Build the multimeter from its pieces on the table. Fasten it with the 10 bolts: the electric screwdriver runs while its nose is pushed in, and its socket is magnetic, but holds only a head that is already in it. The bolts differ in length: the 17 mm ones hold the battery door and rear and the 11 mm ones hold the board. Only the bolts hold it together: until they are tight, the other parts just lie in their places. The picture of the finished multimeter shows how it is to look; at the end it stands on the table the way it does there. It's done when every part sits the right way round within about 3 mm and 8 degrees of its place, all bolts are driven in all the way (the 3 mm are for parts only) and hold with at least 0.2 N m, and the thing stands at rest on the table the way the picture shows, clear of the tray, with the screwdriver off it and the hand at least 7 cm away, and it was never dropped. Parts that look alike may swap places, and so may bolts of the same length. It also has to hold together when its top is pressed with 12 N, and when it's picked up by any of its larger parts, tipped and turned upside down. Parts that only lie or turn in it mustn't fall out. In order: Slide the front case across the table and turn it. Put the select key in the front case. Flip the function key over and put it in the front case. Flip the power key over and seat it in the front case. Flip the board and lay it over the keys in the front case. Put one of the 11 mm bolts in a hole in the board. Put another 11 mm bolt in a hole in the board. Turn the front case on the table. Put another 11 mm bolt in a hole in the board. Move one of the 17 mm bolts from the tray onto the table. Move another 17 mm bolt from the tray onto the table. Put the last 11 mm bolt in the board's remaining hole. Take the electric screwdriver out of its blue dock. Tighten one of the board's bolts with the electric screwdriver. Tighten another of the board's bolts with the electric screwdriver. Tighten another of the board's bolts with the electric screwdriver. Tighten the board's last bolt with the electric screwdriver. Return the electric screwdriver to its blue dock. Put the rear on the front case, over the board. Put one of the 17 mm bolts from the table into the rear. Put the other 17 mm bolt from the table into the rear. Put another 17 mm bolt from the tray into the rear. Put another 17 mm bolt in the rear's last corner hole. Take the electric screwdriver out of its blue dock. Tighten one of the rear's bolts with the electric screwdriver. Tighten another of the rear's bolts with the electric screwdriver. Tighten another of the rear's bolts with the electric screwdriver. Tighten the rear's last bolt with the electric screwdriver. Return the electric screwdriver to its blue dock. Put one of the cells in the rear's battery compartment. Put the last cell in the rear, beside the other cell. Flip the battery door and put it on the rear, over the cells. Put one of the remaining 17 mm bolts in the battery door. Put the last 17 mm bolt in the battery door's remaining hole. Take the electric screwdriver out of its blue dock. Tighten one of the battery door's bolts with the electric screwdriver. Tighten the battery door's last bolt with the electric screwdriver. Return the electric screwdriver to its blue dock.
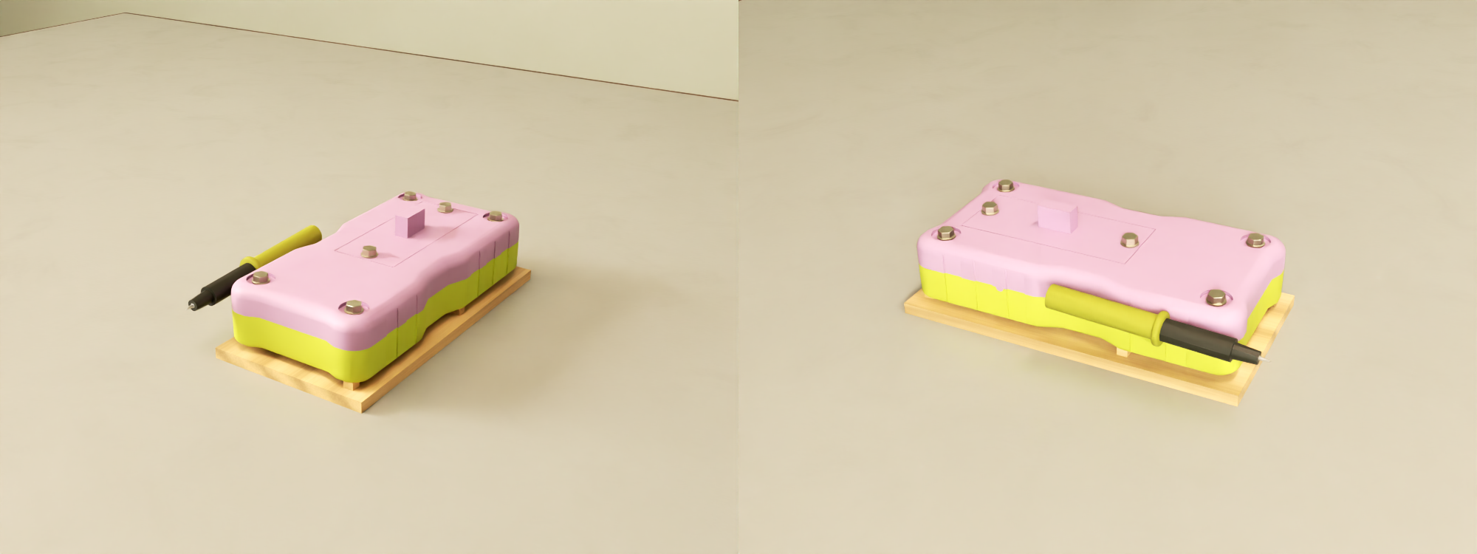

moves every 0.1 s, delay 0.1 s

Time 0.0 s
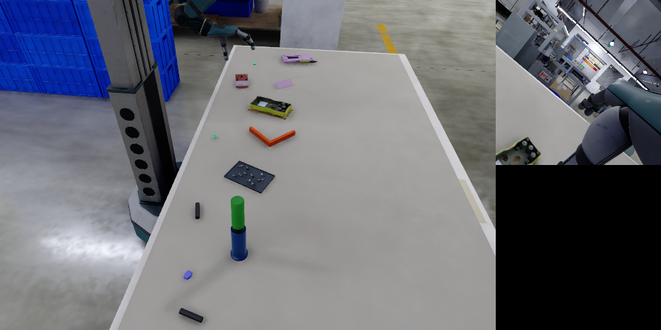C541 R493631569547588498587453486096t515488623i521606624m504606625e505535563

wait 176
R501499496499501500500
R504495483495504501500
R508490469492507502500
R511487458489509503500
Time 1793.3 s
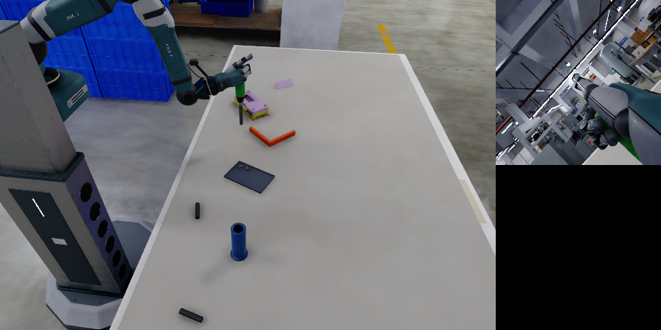C541 R504621518566484573571481432000t565596580i522534565m505531559e423554494

R509493447500510500500
R509493447500509500500
R509492448499509500500
R509493448499509500500
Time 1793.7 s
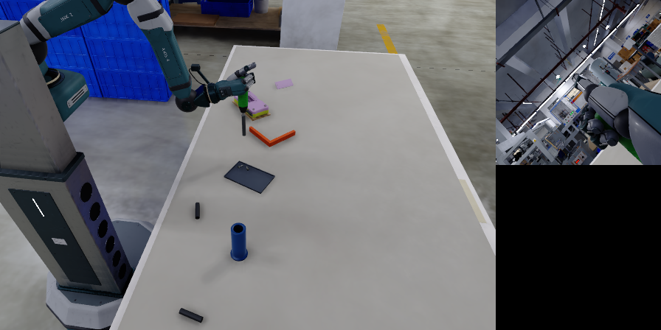C541 R508618496575483564561481423000t565596580i522534565m505531559e423552484

R509493447500509501500
R508494447500509501500
R508493447499509500500
R509493446499509500500
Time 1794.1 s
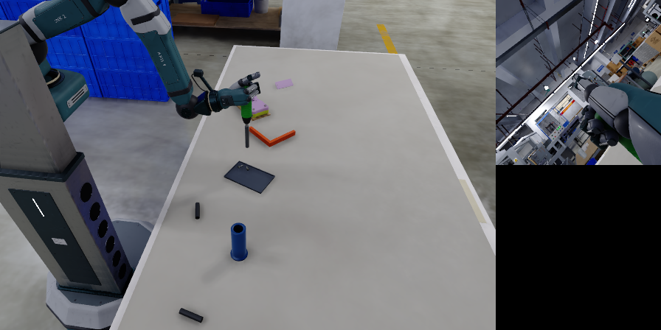C541 R511616475583484553550481416000t565596580i522534565m505531559e422550474

R509492448500509501500
R508492452500508501500
R505495467
R502498485499503500500
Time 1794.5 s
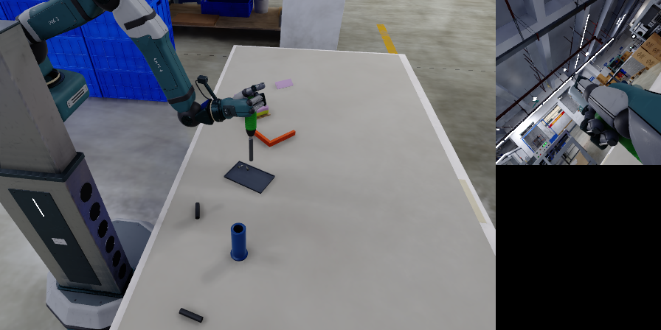C541 R515613454589484543540481410000t565596580i522534565m505531559e420550465

R500499496
R499499499500500501500
R499499499
hold
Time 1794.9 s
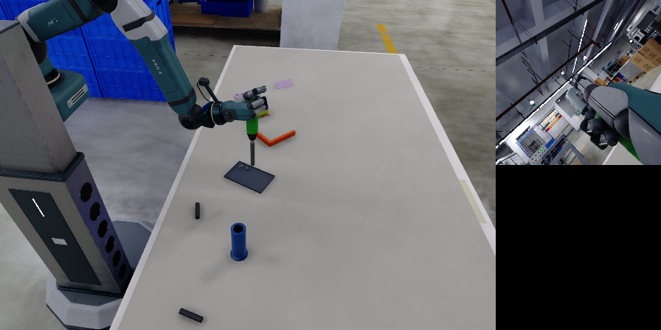C541 R516612450590484541538480409000t565596580i522534565m505531559e420551463

hold
B494500500
B482500500
B468500500
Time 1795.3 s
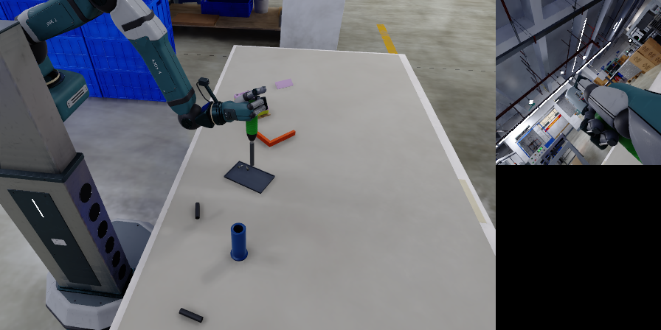C541 R516612449590484541538481409000t565596580i522534565m505531559e420550462

B455500500
B445500500
B438500500
B436500500
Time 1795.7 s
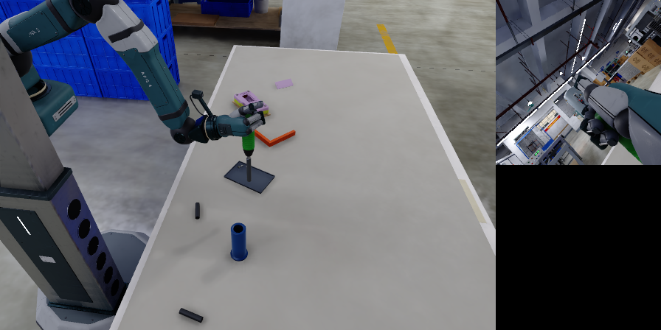C541 R513612429590484541538481409000t565596580i522534565m505531559e418550445

B436500500
B439500500
B446500499
B457500499
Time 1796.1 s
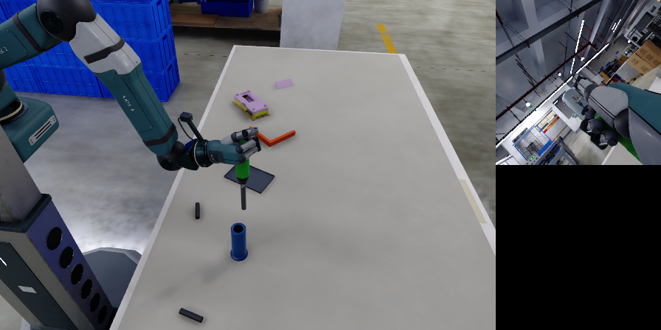C541 R509612403590484541538481409000t565596580i522534565m505531559e414550420

B470500500
B484500500
hold
hold
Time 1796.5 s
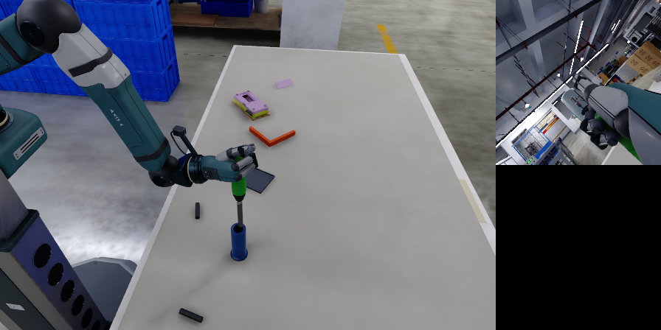C541 R507612392590484541538481409000t565596580i522534565m505531559e412550406

hold
hold
hold
hold
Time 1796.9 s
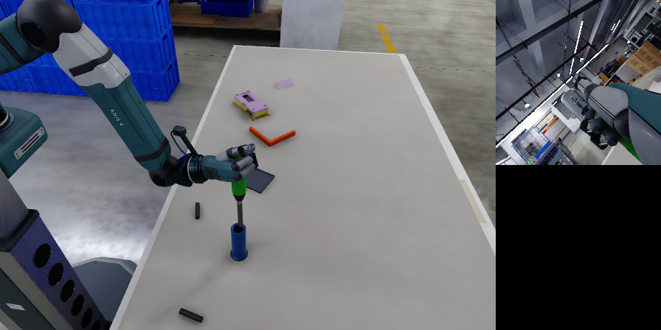C541 R507612392590484541537481409000t565596580i522534565m505531559e412550406

hold
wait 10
R499501500
R497503501
R496504501
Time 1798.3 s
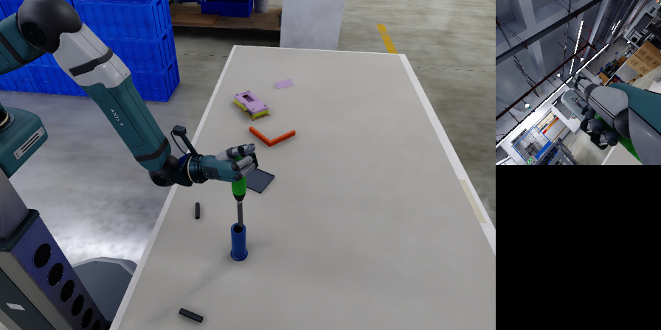C541 R507613392590484541537481409000t565596580i522534565m505531559e412551406

R497504502
R498505501
R499505501
R500505501
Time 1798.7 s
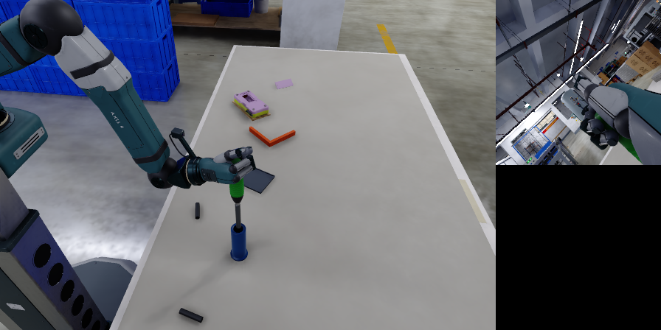C541 R506615393590484541538481409000t565596580i522534565m505531559e412552406

R500505501
R500506500
R500505500
R500505500
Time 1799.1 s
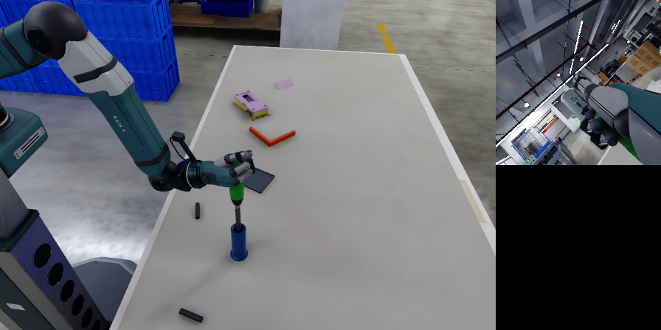C541 R506617393590484541538481409000t565596580i522534565m505531559e413554406

R500505501
hold
hold
R499499500
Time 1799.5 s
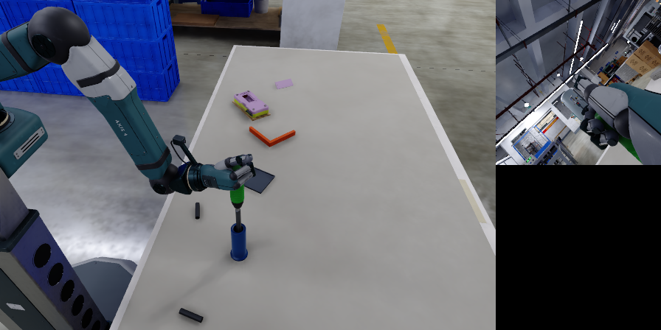C541 R506619393590484541538481409000t565596580i522534565m505531559e414556406

hold
hold
R500504501
R500514501
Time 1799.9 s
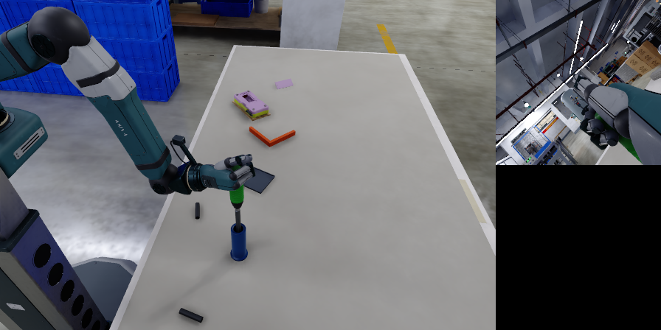C541 R506619393590484541538481409000t565596580i522534565m505531559e414556405

R500524501
R500528500
R500529500
R499528500
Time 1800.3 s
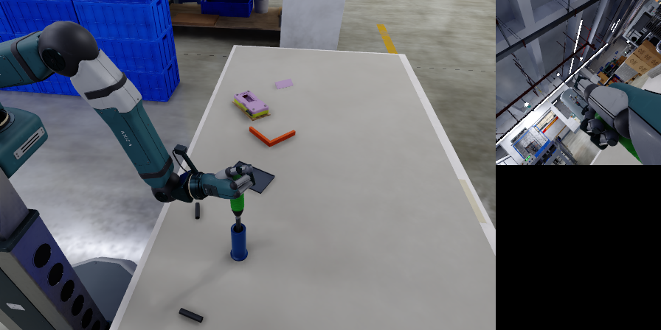C541 R506628393590484541538481409000t565596580i522534565m505531559e417563405

R499527500
R500523500
R500517500
R500513500
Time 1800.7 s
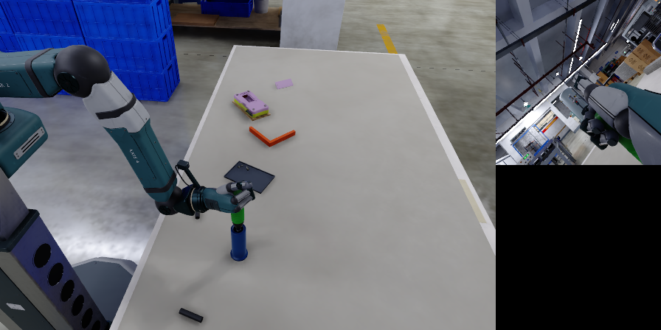C541 R506639393590484541538481409000t565596580i522534565m505531559e419573404

R500510500500500500500i501502495m500505494
Ri500506503m500509506
R500501500i501514511m500515517
Ri501519514m500521521
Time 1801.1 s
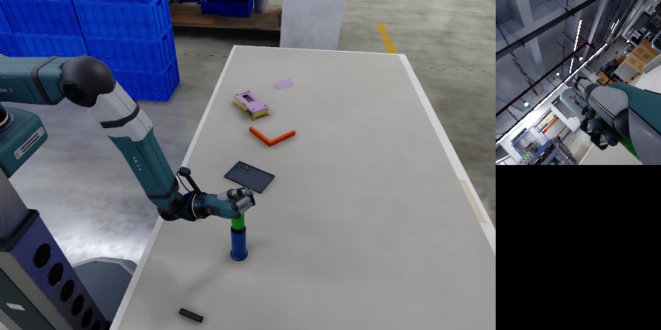C541 R506643393590483541538480409000t565596580i522535566m505531561e420577404

Ri501516508m500522517
Ri500511502m500516508
Ri500508499
Rm500501500
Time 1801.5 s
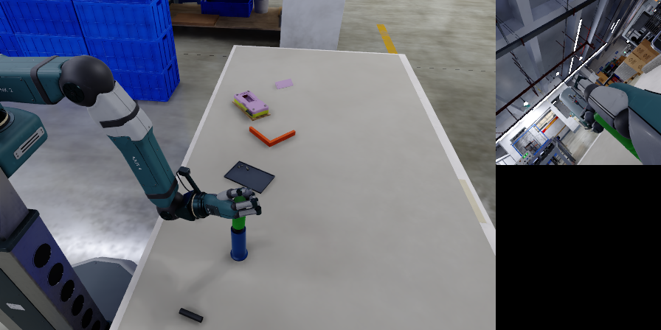C541 R506643393590484541538480409000t564596580i523553581m506553583e420577404

Ri500510509m500504511
Ri500511510m500503508
Ri501509509m500504509
R500500500i500500504
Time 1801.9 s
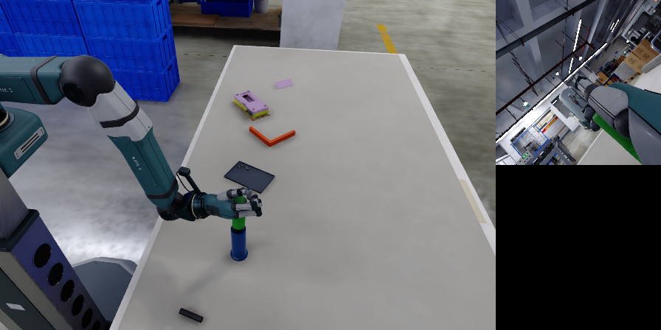C541 R506643393590484541538481409000t564596580i522564588m505561592e420577404

Ri500507511m500514514
Rm500514512
hold
hold
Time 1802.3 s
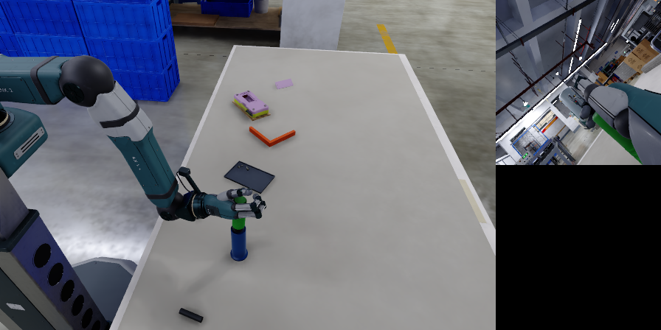C541 R506643393590484541538481409000t564596580i522571600m505572606e420577404

Ri501508504m500509504
hold
hold
Ri500501500
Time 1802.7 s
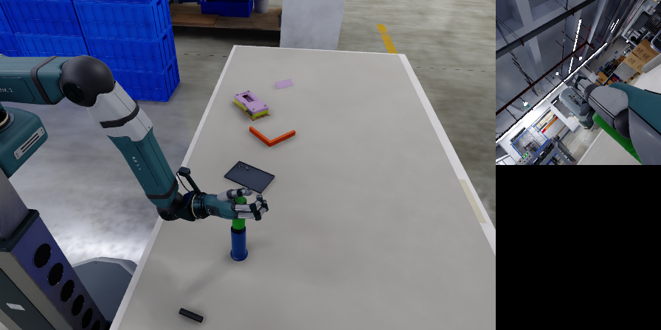C541 R506643393590484541538481409000t564596580i523579605m505582611e420577404

hold
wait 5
R500500499501500501500
R499500498502500504500
R498499497503500506500
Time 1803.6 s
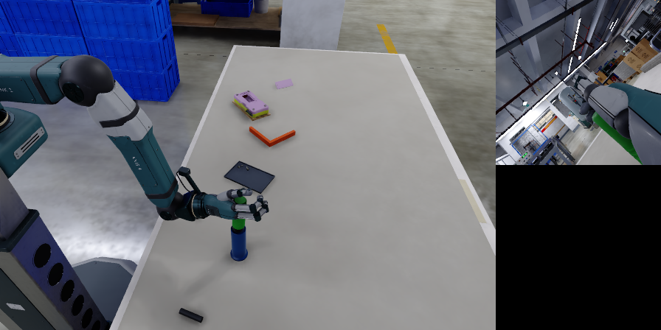C541 R506644393590484541538482409000t564596580i523580605m505584611e420577404

R498499496503500506500
R498499496503501506500
R498499496503500507500
R498499497503500507500
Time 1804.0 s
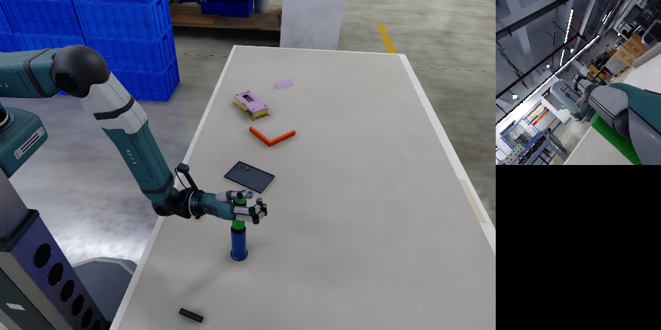C541 R505644391591490540538489408000t564596580i523580605m505584611e419572404

R498499497503500506500
R495499492503501506500
R491499484503503507500
R484499474502505505500
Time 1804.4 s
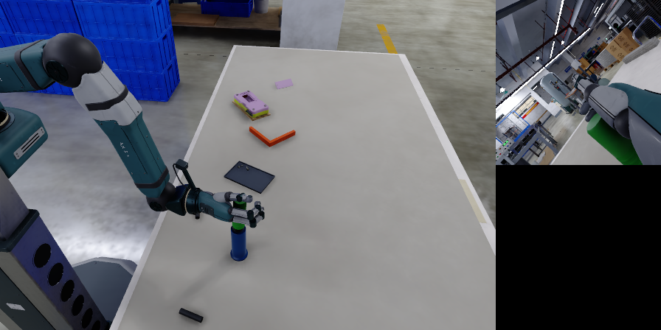C541 R504644389592496538538496408000t564596580i523580605m505584611e417566403

R477500465501507502500
R475494463501507501500
R477482467500507500500
R483472477500505500500
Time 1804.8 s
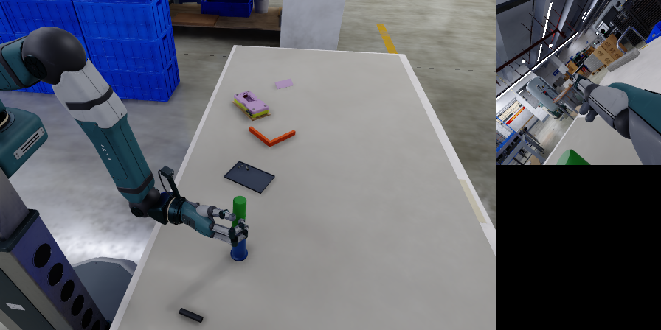C541 R495642374596500529529501404000t564596580i523580605m505584611e414561396

R490470487500503500500
R496476495
R499488498
hold
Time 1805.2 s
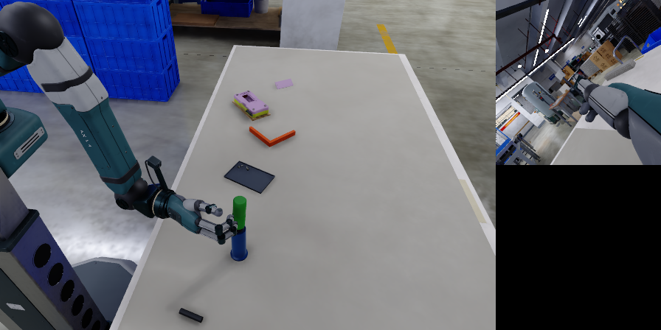C541 R491631370597500525525500403000t564596580i523580605m505584611e408551394

R500500500
hold
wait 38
Rt506493505i499502506m500497499
Rt512466522i497510515m500484494
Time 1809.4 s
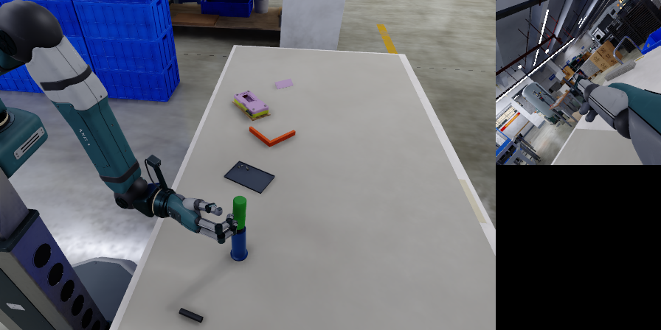C541 R491631370597500525525500403000t564596580i523580605m505584611e408550395

Rt497435538i494519518m500469484
Rt461414538i494519511m501466473
Rt443425521i495509504m502479475
Rt454456505i497504500
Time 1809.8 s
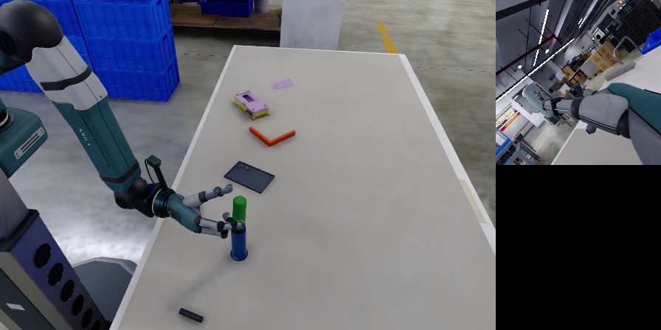C541 R491631370597500525525500403028t563534619i518601624m505553594e408550395

Rt477479497i499502500m500498493
Rt491492498m500498494
Ri500501500
hold
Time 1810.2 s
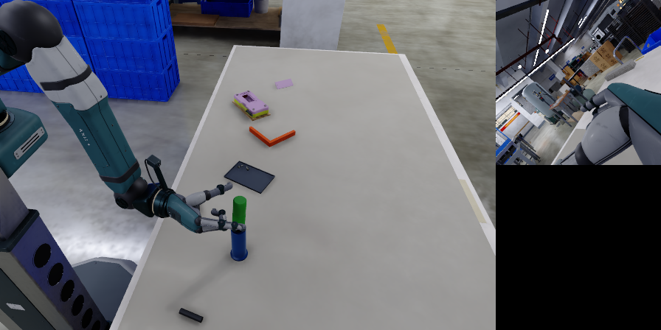C541 R491631370597500525525500403071t517489623i515605624m506544577e408550395

R500499500499500502500t500509501i500491501
R499498500496500506500t500516501i500488502
R497497500494500510500t500515499i500487500
R496497501492499514500t500511493i500488491
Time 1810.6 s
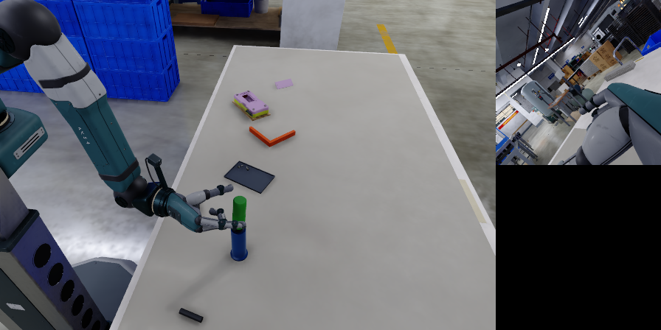C541 R491631369597504525525499403058t515497624i515597625m506543574e407548395

R496497501491499516500t500511486i500488486
R496497501490498517500t501510485i501489484
R496497500491498517500t501511489i501490491
R496497500491497516500t501512495i501490496
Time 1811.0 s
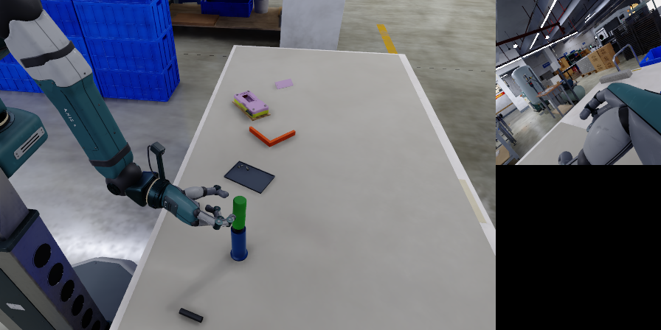C541 R489631370593528525527493404033t516513612i516579612m506543574e402539396

R496496501491496516500i501494499
R497497501491495517500t500503499i501495499
R497497501491495517500i500497500
R497497500492494516500
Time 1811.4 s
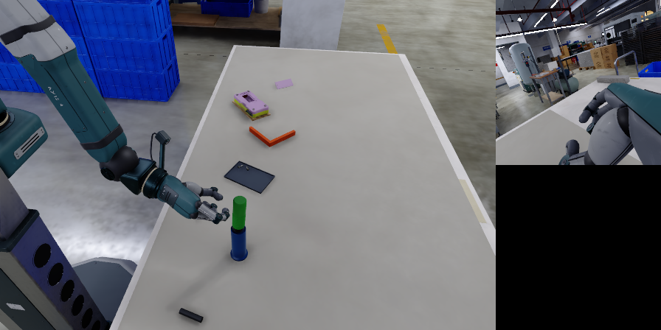C541 R487631370582552524535488407017t517524607i517570607m506543574e395531399

R497497500492494516500t501502500
R497498500492493516500t500501499i500497499
R497498500492492516500t500505499i501493498m500500497
R498497500493492516500t501508498i502491497
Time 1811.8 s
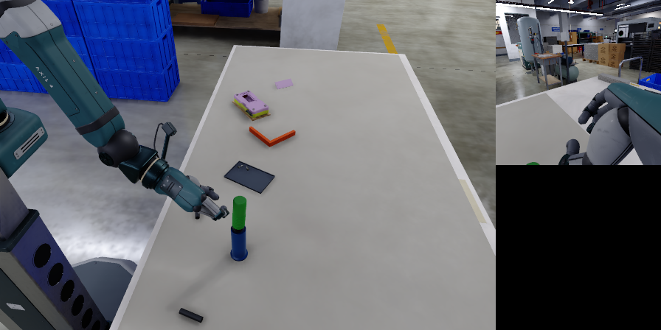C541 R485631370568569523544487411016t517524606i517568608m506543574e390526401

R498498500494492516500t500501501i499502501m500500501
R498498501494491516500
R497498501494490515500i499506502
R497498500494490515500
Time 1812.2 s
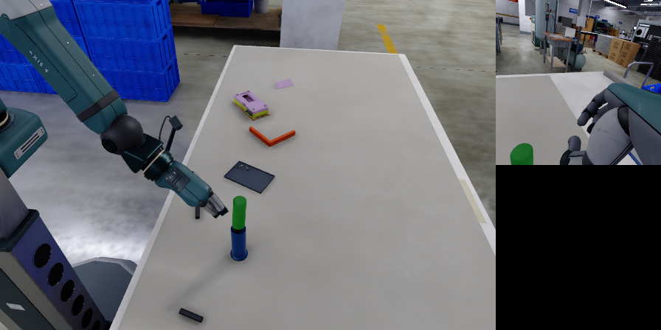C541 R483631370545586523558491419011t517528606i517565607m506543574e387523402

R498498500494489515500
R498499500495489515500
R498499501496488514500
R497499501496488514500
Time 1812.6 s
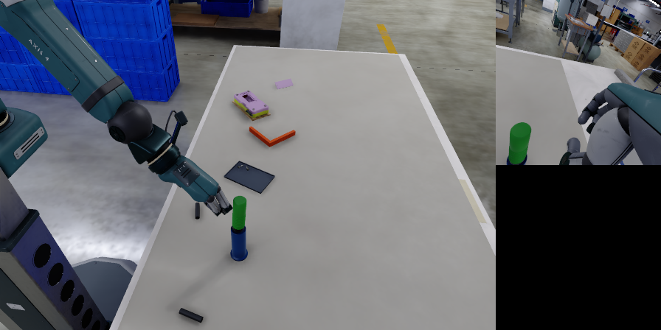C541 R481631370522595521571499430014t517527607i517568608m506543574e387523402

R497499501496488514500
R498500500497487514500
R498500500497487514500
R498500501498487513500
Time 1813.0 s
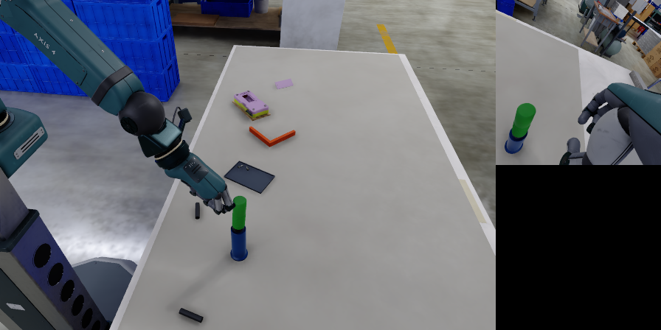C541 R479631370499598517582511443014t517527607i517568608m506543574e388524402

R498500501498487512500
R498501501499487512500
R499500501499490510500
R499500501500494505500
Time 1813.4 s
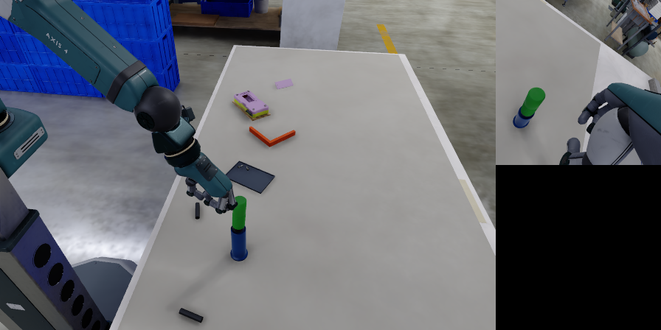C541 R478631370478597513588525459014t517527607i517568608m506543574e392527401

hold
R499500500500500500500
hold
hold
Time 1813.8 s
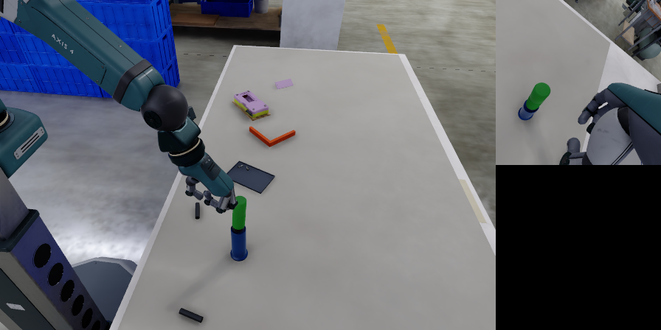C541 R477631370473596511589529464014t517527607i517568608m506543574e393528401

B493500500
B481500500
B466500500
B454500500
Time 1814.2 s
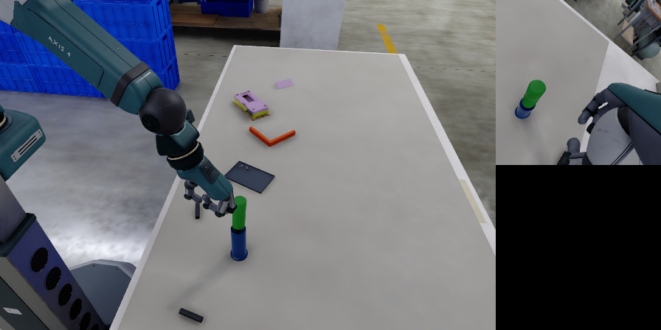C541 R476631366473596511589529464014t517527607i517568608m506543574e393528397

B444500500
B439500500
B438500500
B441500499
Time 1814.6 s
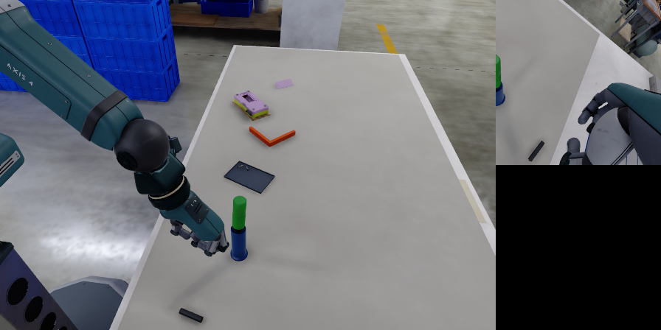C541 R473631342473596511589529464014t517527607i517568608m506543574e389528376

B447500499
B457500500
B471500500
B486500500
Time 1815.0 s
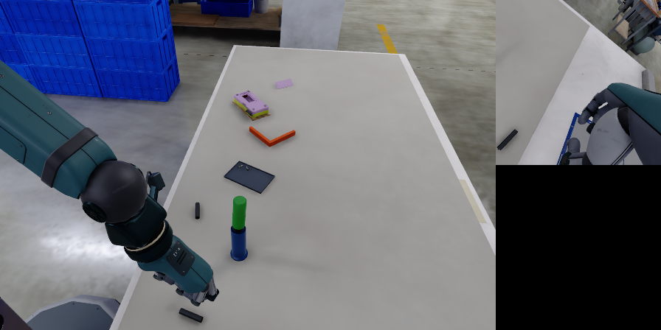C541 R470631322473596511588529464014t517527607i517568608m506543574e386528354

hold
hold
hold
hold
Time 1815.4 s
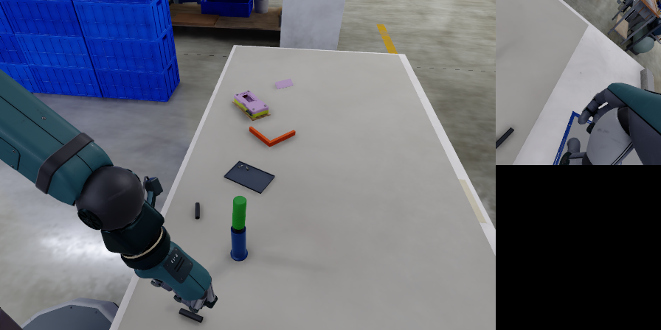C541 R470631321473596511588529464014t517527607i517568608m506543574e385528351

hold
hold
hold
hold
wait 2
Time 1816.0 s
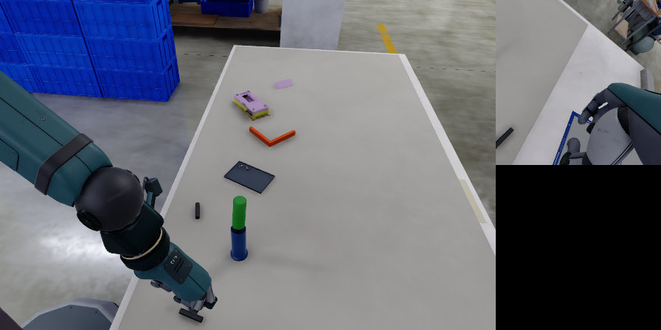C541 R470631320473596511588529463014t517527607i517568608m506543574e385528351

R500501500
R500512500
R499526500
R499540500
R500546500
